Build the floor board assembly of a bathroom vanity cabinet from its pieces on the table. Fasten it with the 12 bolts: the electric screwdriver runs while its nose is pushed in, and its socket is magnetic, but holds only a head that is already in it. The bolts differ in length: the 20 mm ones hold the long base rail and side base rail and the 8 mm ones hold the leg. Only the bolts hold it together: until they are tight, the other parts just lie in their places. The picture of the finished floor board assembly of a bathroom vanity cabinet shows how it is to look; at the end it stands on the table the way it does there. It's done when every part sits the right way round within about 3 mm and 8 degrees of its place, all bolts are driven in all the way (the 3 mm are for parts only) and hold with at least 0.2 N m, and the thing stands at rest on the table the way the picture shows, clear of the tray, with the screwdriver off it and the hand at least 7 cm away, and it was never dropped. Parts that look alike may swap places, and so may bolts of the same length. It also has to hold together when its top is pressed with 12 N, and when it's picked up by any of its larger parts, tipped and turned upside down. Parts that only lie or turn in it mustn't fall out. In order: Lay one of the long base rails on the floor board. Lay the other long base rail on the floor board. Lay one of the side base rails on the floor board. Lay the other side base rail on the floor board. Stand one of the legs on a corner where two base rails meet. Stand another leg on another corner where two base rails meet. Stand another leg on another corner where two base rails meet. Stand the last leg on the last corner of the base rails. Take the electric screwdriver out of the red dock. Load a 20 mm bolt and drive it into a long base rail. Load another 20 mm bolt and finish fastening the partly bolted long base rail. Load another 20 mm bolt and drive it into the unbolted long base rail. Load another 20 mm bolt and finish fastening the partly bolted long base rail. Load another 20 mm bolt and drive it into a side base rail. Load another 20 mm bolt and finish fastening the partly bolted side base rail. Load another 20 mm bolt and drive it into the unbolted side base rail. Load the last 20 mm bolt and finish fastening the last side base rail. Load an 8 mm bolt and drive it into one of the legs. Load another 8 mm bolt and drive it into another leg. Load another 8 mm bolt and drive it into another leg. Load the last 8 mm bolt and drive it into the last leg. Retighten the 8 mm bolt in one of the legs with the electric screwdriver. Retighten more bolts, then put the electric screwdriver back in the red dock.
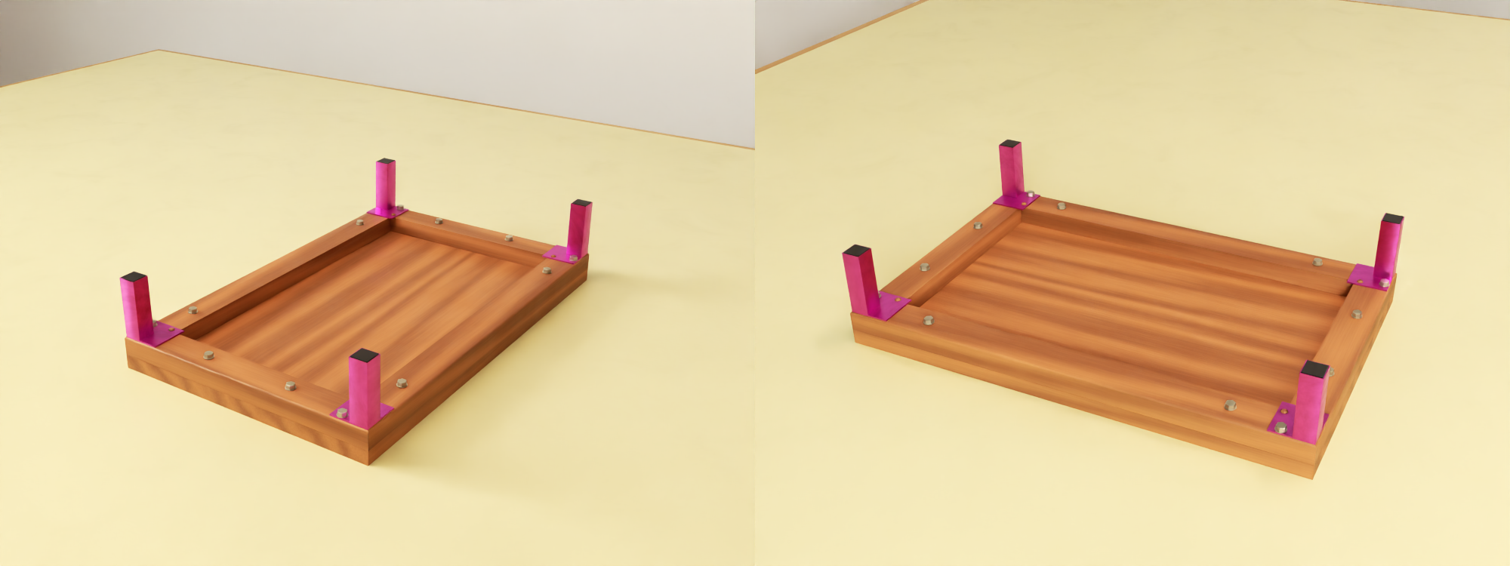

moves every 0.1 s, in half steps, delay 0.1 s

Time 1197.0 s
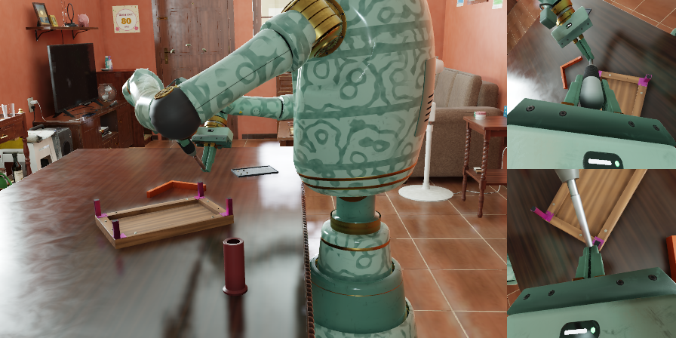C514 R461596616481581445406501535002e540556668 L448566586529566569551551430032e462533482

R500500497500500500512
hold
L500496500
R501498501
R503494506
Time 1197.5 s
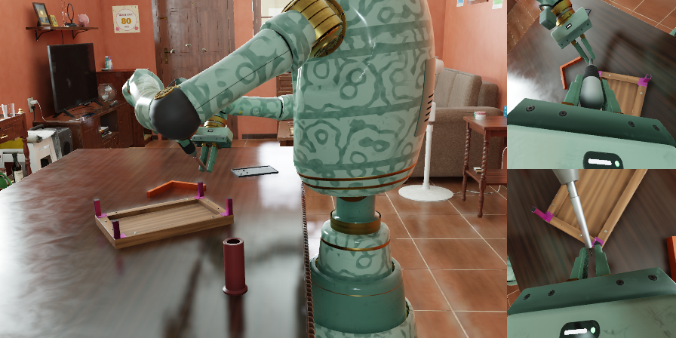C514 R461596616481581445406501535014e540556668 L448566586529566569551550430032e462533482

R504490510
R506486513
R509484522503496500500 L504496499497496500500
R515488537508492500500 L508494500493490498500
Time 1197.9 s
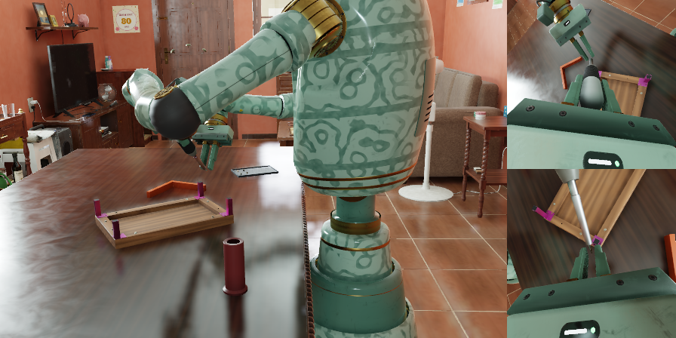C514 R461594618481581445406501535014e541555670 L448566586529566569551550430032e462533482

R523496555511486501500 L514492501486482497500
R529506571516482499500 L520492501479474495500
R532512582520478501503 L524492502473470495500
R533516586523476501500e519484526 L527490503472466493500
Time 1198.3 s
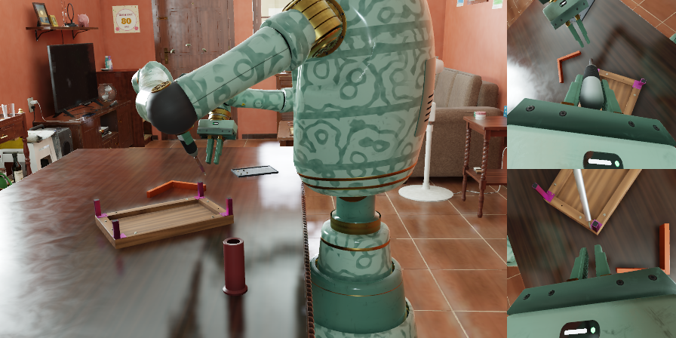C514 R466593629485586451403498526014e543551676 L451565586521573564561542432032e461530482

R533518586521476500495 L527490500471464494500
R533518584521476500500 L528488498471464494500
R532516585523476501500 L528486498469464493500
R533516586523476501500 L528488498471464492500
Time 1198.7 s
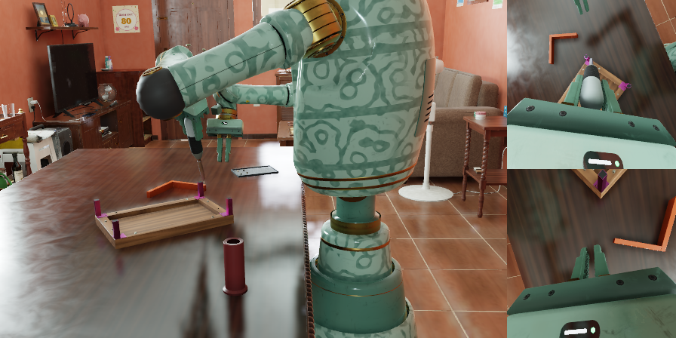C514 R473597648492592463400494507011e548547682 L457563586509586550579525444032e455524488

R533518589524476500500 L530488500471464492500
R531518588523476498500 L531486499469464493500
R530516586521476500503 L531486499469464493500
R530516589523476501500e524494511 L531486499471464494500
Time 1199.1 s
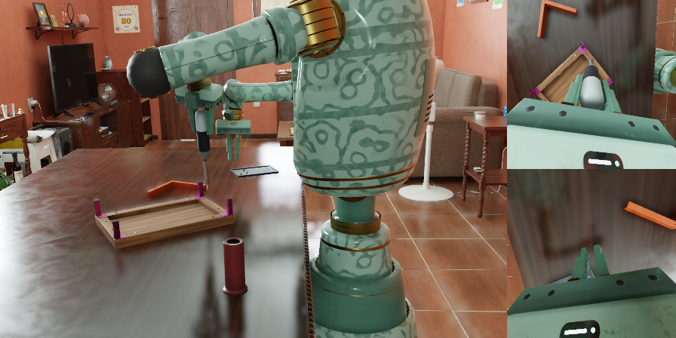C514 R480601667497597478401494487011e552543687 L463561585502596530592510463032e449515500

R529518585523476501495 L530492500473466495500
R528520578520478501500 L524502500476472495500
R521522565517482501500 L517512501483480496500
R515524549514488501500 L510518499490488498500
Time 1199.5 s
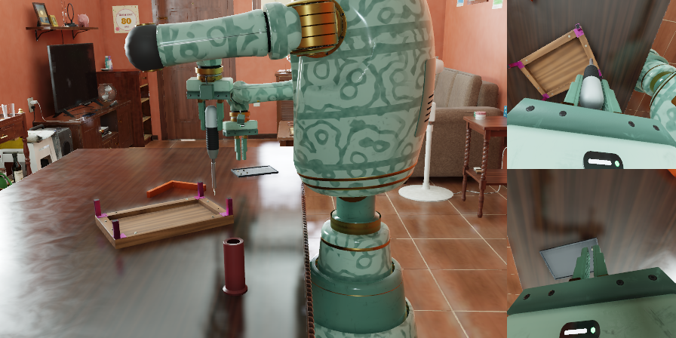C514 R486606686499600493405497469008e557542689 L469560585501600509599501486032e447505513

R510522532508492500500 L507520499496494498500
R505518514506496500500 L504518499
R503512503 L501510499
L500502500
